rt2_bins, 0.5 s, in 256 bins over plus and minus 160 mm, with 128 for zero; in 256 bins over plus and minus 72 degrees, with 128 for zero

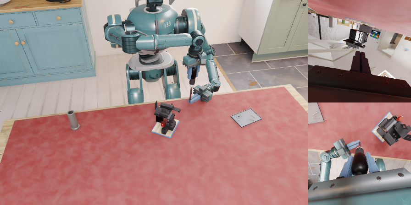R 356 149 266, 0 0 -100, 34 -94 0, 34. L 351 157 86, 51 -86 0, 86 51 0, 3. Base. Camera 1342 -214 1029, -73 12 -68, 17 99 -1

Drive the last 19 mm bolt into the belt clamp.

0 128 128 129 128 128 128 255 128 128 128 128 129 128 230 128 128 128
